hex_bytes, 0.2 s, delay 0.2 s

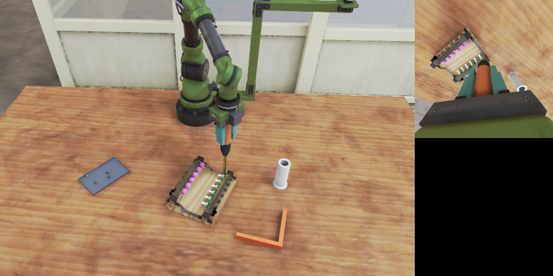R 54 697 765, 0 100 0, 78 0 63, 32. Camera 884, 0 68 74, 100 0 0

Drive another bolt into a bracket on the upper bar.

7F680875C800800800D5A
